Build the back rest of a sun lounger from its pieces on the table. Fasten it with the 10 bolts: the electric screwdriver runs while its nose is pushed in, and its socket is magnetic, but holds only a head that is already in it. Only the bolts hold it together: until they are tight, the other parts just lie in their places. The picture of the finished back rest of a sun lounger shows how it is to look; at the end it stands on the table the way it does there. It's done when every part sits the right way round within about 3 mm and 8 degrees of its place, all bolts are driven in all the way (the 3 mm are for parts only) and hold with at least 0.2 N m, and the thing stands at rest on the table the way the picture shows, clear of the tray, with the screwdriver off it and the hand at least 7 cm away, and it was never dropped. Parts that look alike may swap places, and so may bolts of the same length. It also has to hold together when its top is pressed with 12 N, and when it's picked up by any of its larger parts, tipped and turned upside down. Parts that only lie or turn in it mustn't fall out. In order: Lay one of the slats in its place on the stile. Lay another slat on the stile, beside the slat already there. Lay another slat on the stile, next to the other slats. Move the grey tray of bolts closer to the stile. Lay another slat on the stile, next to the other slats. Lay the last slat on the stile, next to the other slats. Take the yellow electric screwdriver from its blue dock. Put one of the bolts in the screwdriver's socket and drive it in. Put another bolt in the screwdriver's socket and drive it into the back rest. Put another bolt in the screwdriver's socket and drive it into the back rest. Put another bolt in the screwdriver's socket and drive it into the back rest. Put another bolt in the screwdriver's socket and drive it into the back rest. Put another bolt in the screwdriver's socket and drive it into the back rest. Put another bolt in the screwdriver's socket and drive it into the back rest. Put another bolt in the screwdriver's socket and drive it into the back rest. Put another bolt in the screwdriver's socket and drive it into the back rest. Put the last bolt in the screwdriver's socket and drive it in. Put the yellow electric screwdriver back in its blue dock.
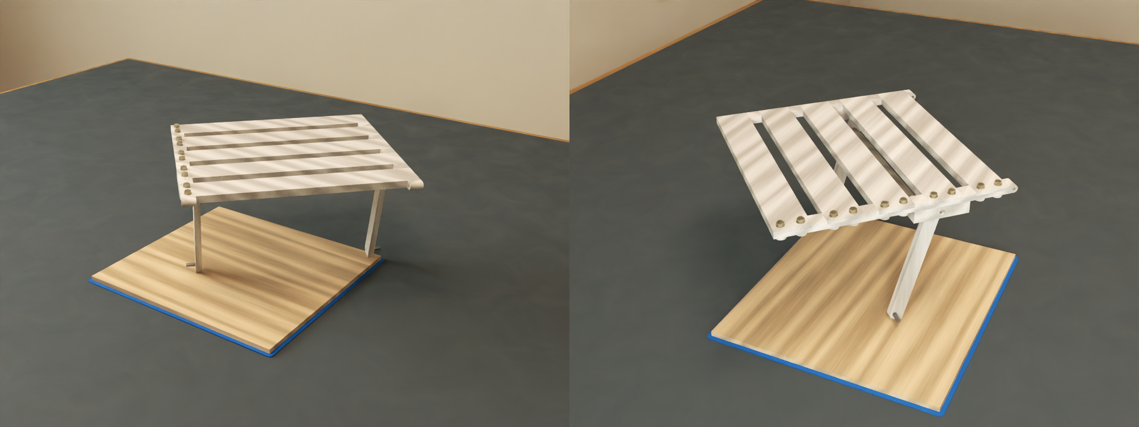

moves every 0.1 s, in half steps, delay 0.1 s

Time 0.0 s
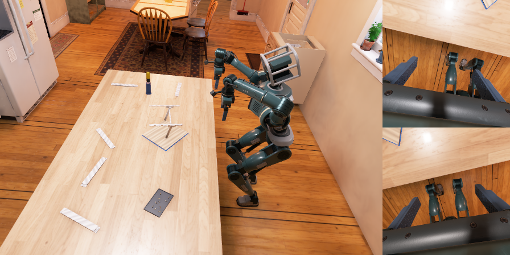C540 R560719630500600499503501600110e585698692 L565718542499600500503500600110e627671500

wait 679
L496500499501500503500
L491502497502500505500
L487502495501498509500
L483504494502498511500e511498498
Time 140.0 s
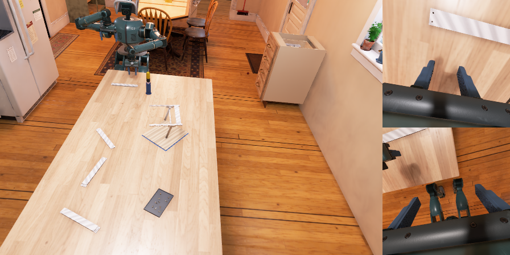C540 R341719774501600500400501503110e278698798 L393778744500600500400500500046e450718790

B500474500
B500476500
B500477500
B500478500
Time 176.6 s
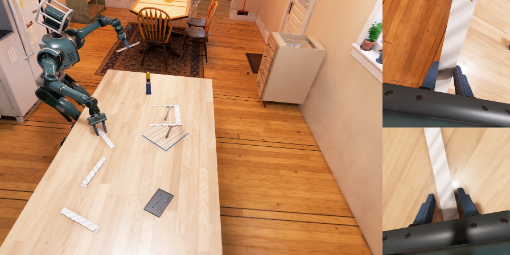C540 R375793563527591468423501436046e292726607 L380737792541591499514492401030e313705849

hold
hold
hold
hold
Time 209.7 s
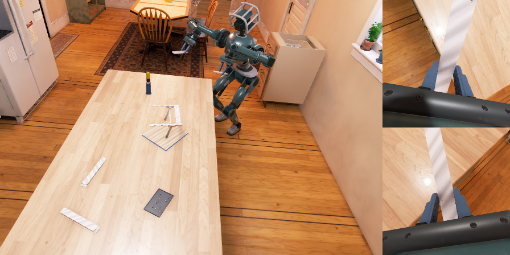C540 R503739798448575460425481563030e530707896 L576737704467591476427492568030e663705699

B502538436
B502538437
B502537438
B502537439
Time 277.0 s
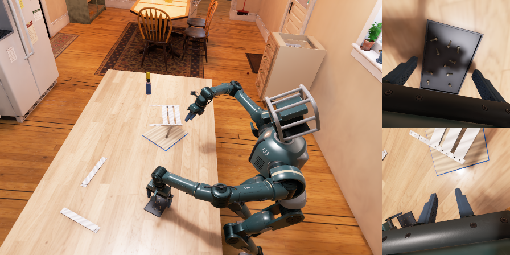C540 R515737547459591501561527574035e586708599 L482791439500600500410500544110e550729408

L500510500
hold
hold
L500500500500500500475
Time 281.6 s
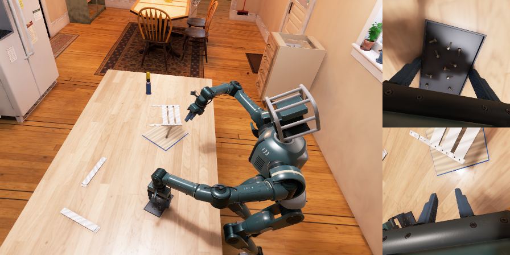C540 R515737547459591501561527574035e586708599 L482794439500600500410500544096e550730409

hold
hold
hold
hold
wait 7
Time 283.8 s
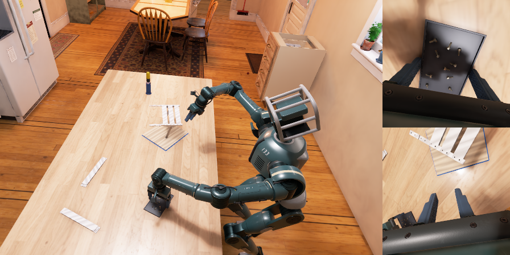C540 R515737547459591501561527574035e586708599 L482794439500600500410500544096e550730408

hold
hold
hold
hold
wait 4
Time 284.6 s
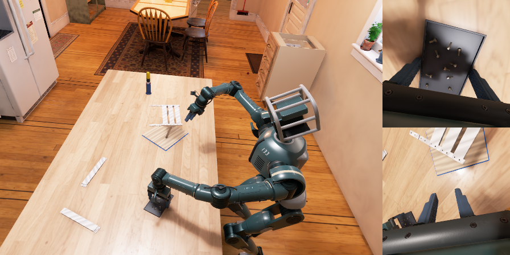C540 R515737547459591501561527574035e586708599 L482794439500600500410500544096e550730409

hold
hold
hold
hold
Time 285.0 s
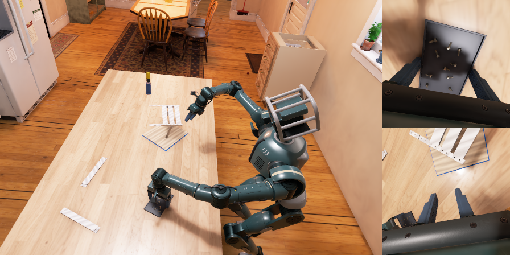C540 R515737547459591501561527574035e586708599 L482794439500600500410500544096e550730409

hold
hold
hold
hold
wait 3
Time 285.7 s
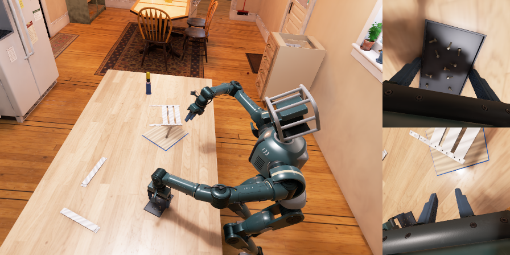C540 R515737547459591501561527574035e586708599 L482794439500600500410500544096e550730408

hold
hold
hold
hold
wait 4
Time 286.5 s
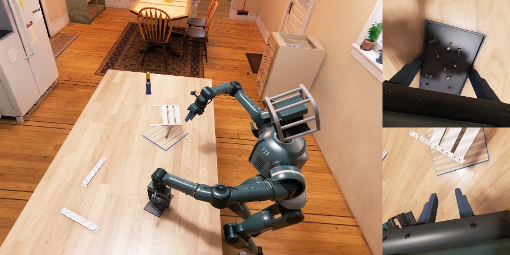C540 R515737547459591501561527574035e586708599 L482794439500600500410500544096e550730409

hold
hold
hold
hold
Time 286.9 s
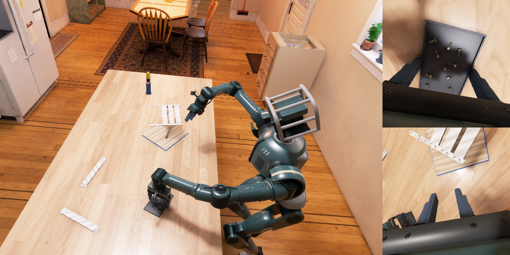C540 R515737547459591501561527574035e586708599 L482794439500600500410500544096e550730409

hold
hold
hold
hold
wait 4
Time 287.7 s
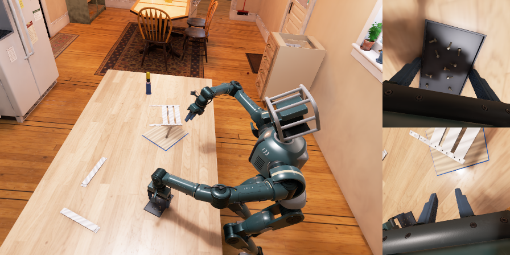C540 R515737547459591501561527574035e586708599 L482794439500600500410500544096e550730408

hold
hold
hold
hold
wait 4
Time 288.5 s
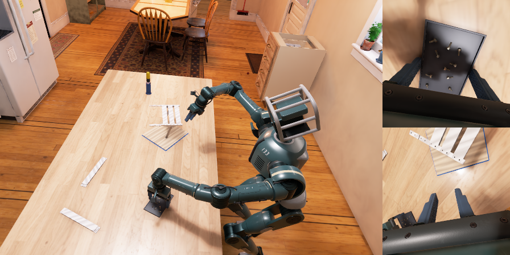C540 R515737547459591501561527574035e586708599 L482794439500600500410500544096e550730409

hold
hold
L499498502
L499494502
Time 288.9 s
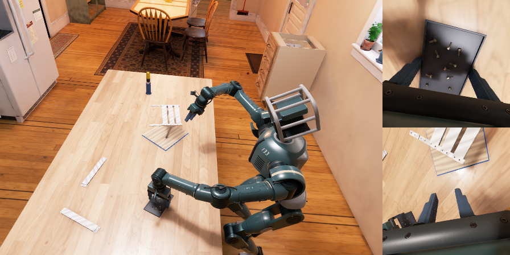C540 R515737547459591501561527574035e586708599 L482794439500600500410500544096e550730409

L501486503
L501474503500502500500
L506460502500506500500
L517446506500514500500
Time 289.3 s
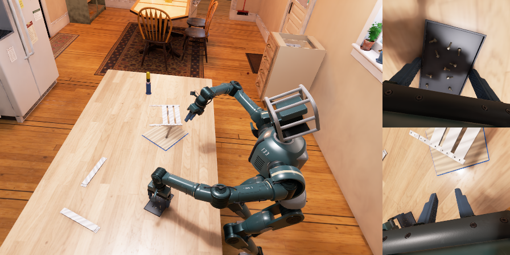C540 R515738547459591501561527574035e586708599 L483792439501600500411501545096e550729408

L529442513502520501500
L544448520502524501500
L555458524500526500500e512470462
L564464529500526500500
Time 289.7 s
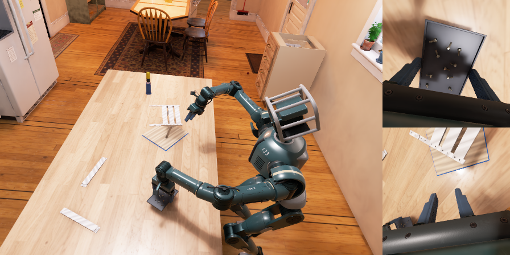C540 R515737547459591501561527574035e586708599 L490781443500600500419500559096e552722400

L566472530500524500500
L568478531500524500500
L570484530500522500500
L569488531501522498500
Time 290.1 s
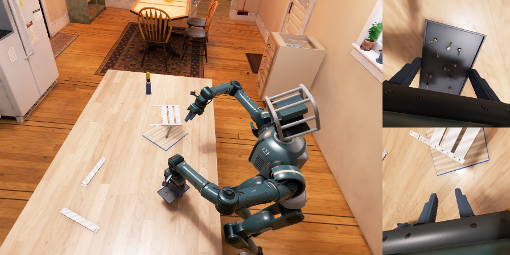C540 R515738547459591501561527574035e586708599 L503777449500600500430500571096e555719394

L569492531501522498500
L568494531500522500500e505490493
L568498531500522500500
L571502532501524498500
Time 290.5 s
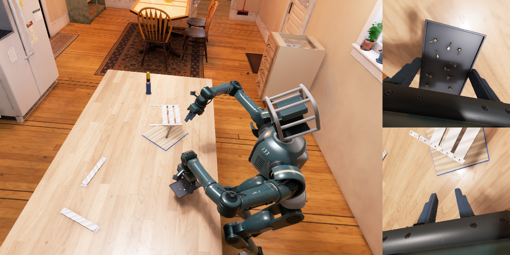C540 R515738547459591501561527574035e586708599 L517776455500600500443500582096e556718391

L569506531501524498500
L568512529500524500500
L563520527500526500500
L555530524500526500500
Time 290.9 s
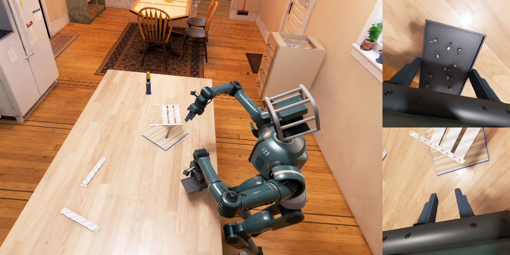C540 R515737547459591501561527574035e586708599 L534779463500600500461500592096e556719392

L540536519500524500500e494512511
L526534511501518498500
L513526505501510498500
L506516502
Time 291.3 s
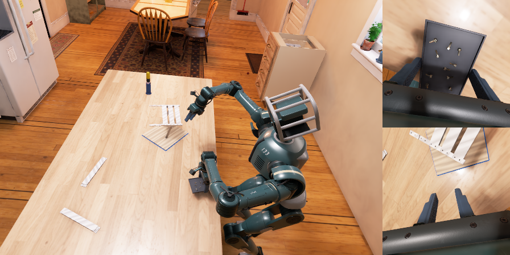C540 R515737547459591501561527574035e586708599 L541787466500600500476500597096e555721393

L500504500
hold
L500494500
hold
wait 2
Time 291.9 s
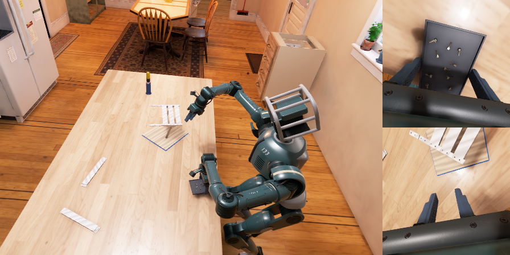C540 R515737547459591501561527574035e586708599 L542790467501600500477500597096e555723394

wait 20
L500496500
L500502500
L500506500
L500508500
L500506500
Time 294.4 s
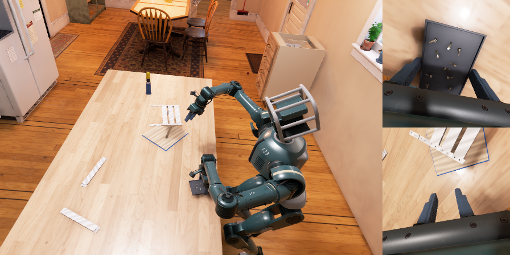C540 R515737547459591501561527574035e586708599 L542792467501600500477500597096e554724394

L500506500
L500504500
L502500501
L502500501
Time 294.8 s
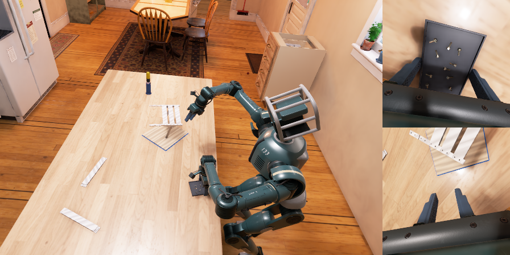C540 R515737547459591501561527574035e586708599 L542794467501600500477500597096e554725394

hold
hold
hold
hold
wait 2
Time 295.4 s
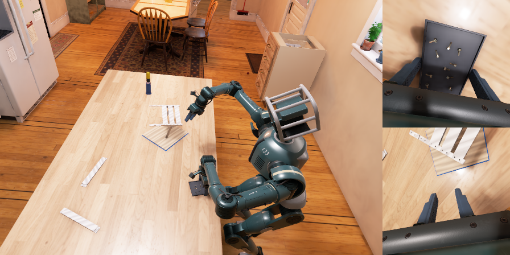C540 R515737547459591501561527574035e586708599 L542794467501600500477500597096e554725394

hold
hold
hold
hold
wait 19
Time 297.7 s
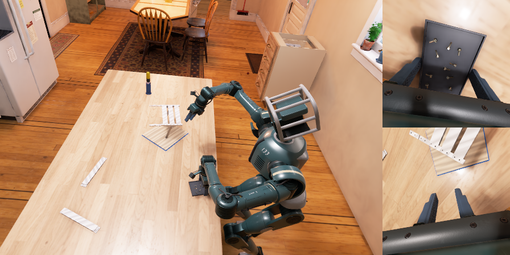C540 R515737547459591501561527574035e586708599 L542794467501600500477500597096e554725394

hold
hold
hold
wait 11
L502500501500500500500
